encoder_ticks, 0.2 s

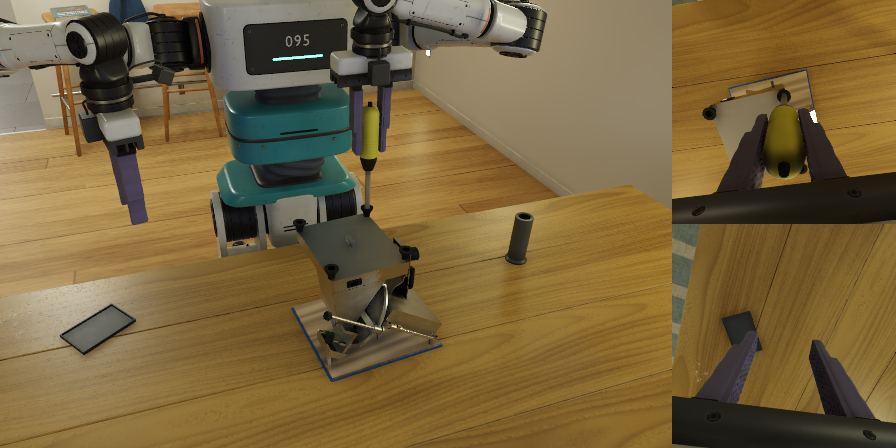R joints 111 70 -96 113 -78 100 -59, 394 -334 298, 0 0 -100, 97 23 0, 60. L joints 100 26 -74 112 -74 105 -90, 358 75 333, 1 0 -100, -2 100 0, 34. Torso joints 391. Base. Camera 1229 -258 753, -81 25 -53, 30 96 0
3314,2839,958,3331,1165,3187,1376,60,3181,2347,1204,3321,1202,3245,1022,34,391,0,0,2048

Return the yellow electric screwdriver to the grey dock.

3313,2839,958,3330,1165,3187,1376,60,3185,2351,1193,3324,1204,3234,1019,24,391,0,0,2048
